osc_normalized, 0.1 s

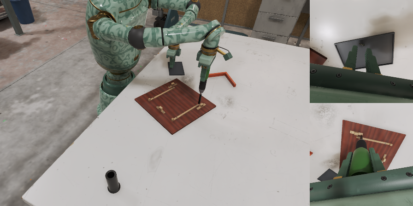R 663 -246 214, 0 0 -100, -1 -100 0, 36. L 399 38 37, 0 0 -100, -6 100 0, 20. Base. Camera 815 -1074 792, -32 66 -68, 90 44 0

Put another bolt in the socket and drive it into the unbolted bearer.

[0.002, 0.002, -0.013, 0.000, 0.000, 0.000, 0.99, -0.002, 0.001, -0.008, 0.000, 0.000, 0.000, 0.64, 0.000, 0.000, 0.000]
